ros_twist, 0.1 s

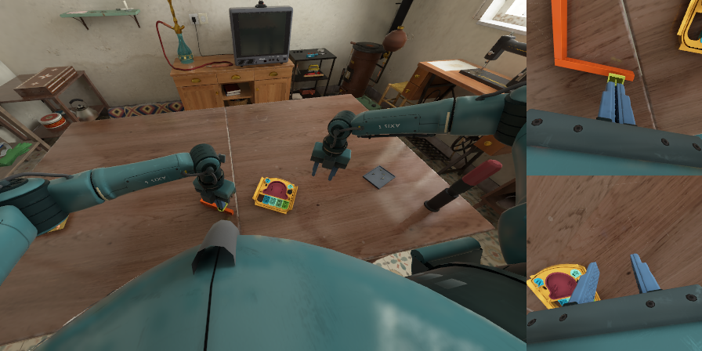R 460 -304 88, 0 0 -100, -53 -85 0, 48. L 423 66 65, 0 1 -100, -55 -83 0, 2. Base. Camera 104 -15 578, 62 -12 -77, -20 -98 0

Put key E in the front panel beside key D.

right_twist: {linear: {x: 0.000, y: 0.000, z: 0.000}, angular: {x: 0.00, y: 0.00, z: 0.00}}
right_gripper: {position: 0.048}
left_twist: {linear: {x: 0.045, y: -0.214, z: -0.003}, angular: {x: -0.03, y: 0.03, z: 0.08}}
left_gripper: {position: 0.000}
cmd_vel: {linear: {x: 0.000, y: 0.000}, angular: {z: 0.00}}
